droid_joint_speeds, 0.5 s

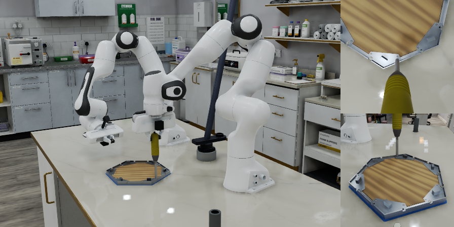R joints -36 28 31 141 62 69 19, 430 -213 106, -20 95 -25, 98 21 0, 2. L joints -10 -28 52 159 33 43 -71, 353 136 203, 0 -1 -100, -100 -10 0, 34. Camera 1062 1658 707, -45 -86 -23, -89 46 -2

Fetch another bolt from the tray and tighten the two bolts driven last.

[0.00, 0.00, 0.00, 0.00, 0.00, 0.00, 0.00, 1.00, 0.00, 0.00, 0.00, 0.00, 0.00, 0.00, 0.00, 0.66]
